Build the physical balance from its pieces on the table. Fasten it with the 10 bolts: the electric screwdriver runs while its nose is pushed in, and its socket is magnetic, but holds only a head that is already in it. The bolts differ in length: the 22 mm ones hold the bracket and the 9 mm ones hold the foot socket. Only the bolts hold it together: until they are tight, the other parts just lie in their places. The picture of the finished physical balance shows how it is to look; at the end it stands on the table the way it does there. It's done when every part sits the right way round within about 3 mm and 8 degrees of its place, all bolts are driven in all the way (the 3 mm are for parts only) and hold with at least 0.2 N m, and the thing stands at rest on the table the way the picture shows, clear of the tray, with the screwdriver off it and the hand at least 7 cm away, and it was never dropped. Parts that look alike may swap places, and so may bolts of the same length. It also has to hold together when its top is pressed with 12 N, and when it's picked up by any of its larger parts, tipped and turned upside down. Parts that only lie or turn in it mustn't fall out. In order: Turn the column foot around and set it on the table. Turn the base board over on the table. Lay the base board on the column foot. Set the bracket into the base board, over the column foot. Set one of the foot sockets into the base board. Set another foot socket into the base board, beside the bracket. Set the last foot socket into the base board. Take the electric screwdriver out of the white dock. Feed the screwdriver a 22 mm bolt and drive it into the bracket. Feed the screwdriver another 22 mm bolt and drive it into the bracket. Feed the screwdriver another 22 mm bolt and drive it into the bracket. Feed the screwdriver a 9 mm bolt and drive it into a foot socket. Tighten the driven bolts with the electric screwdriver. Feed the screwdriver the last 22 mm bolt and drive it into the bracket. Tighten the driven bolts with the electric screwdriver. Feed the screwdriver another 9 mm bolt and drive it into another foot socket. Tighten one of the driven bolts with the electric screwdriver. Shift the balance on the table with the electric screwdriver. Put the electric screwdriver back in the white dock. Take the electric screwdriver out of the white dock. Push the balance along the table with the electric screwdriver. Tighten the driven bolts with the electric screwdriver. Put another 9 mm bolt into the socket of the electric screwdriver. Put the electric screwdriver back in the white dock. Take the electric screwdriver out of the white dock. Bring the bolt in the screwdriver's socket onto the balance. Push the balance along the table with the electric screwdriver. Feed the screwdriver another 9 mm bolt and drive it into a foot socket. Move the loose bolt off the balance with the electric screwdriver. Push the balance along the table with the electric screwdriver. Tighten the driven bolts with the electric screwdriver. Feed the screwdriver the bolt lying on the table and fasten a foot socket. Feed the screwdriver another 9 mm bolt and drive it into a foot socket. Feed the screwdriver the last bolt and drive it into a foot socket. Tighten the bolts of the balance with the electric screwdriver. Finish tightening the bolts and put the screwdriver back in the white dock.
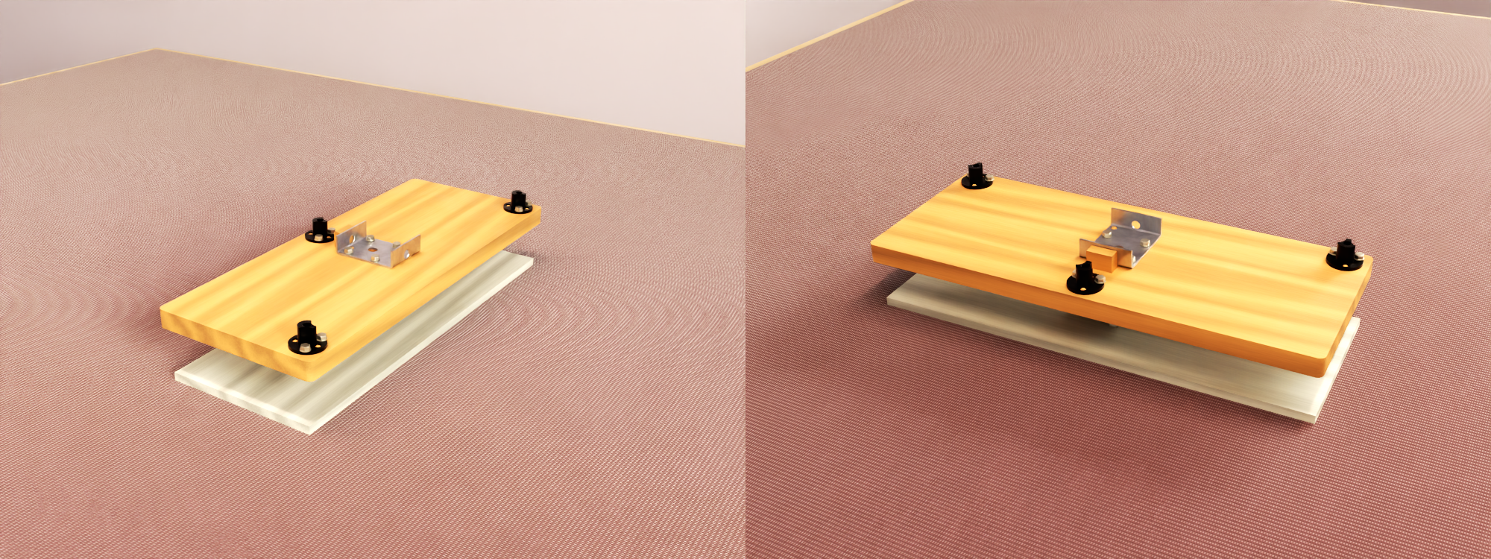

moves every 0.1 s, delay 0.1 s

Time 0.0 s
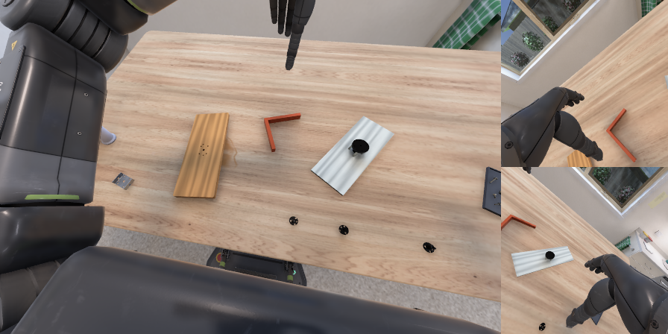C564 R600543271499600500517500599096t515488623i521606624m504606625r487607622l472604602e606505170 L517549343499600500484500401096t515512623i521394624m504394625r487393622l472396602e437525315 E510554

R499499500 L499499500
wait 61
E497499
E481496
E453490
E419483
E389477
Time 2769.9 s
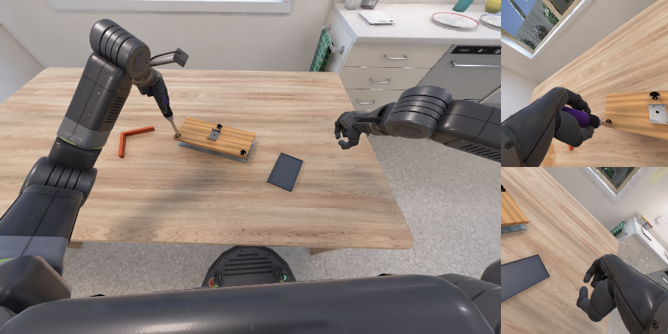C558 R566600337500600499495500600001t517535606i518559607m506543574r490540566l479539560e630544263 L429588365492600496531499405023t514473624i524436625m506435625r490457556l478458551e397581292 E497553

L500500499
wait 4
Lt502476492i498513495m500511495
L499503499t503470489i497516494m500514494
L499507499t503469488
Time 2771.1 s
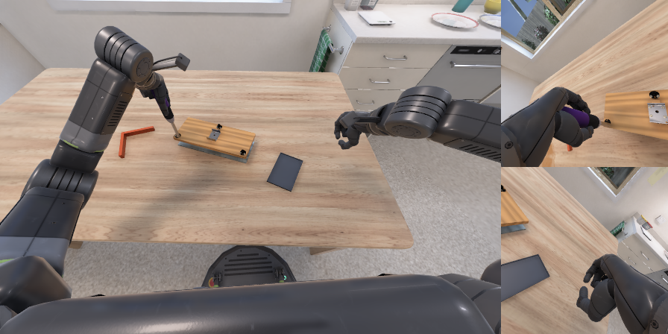C557 R572595338499600500494500600001t517535606i518559607m506543574r490540566l479539560e636539265 L435585365492600497532500405022t514473624i523436625m506435625r490457556l478458551e404578291 E497553

Lt494472489i498517494
Lt487475490i498517494m500514494
Lt486476490
Lt486476490i498515494
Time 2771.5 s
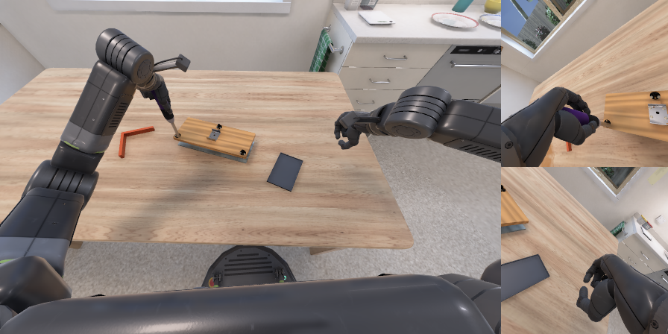C557 R572595338499600500494500600001t517535606i518559607m506543574r490540566l479539560e636539265 L436585365492600498532500405017t525469623i523437625m506435625r489457556l478458551e404578291 E497553

L497504499t485478491i498514495m501513494
L498502499t485479492i499513496m501512495
L498499499t484479492i499512496
L498499498t484479492i499511497m500511496
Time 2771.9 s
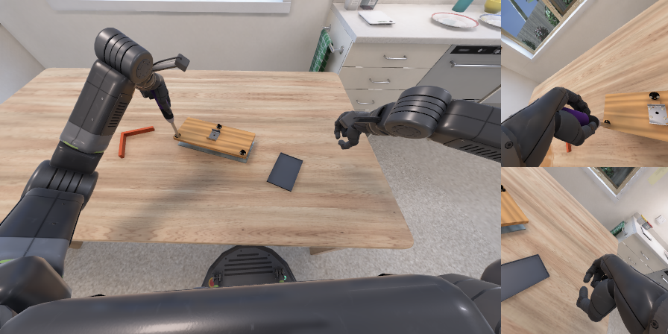C557 R572595338499600500494500600001t517535606i518559607m506543574r490540566l479539560e636539265 L436585365493600498532500405019t522470623i524438625m507435625r489456556l478458551e404578291 E497553

Li498510497
L497500498t485479492i498509497
L497501498m499511496e497497500
hold
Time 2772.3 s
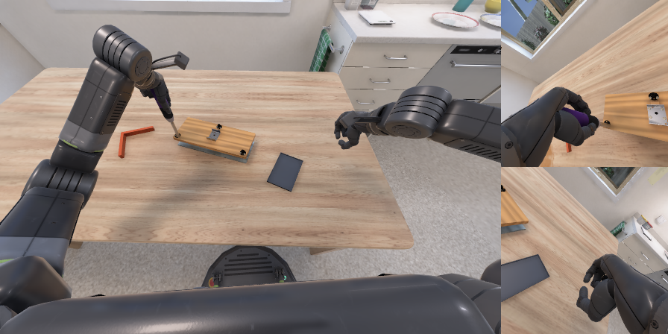C557 R572595337499600499494500600001t517535606i518559607m506543574r490540566l479539560e636539264 L436584365493600498531500405019t521471624i524438625m507435625r489456556l478458551e404578291 E497553

Lt486479492
hold
Lt495487496i499506498m500507497
Lt498497499i500501499m500502499r500501500
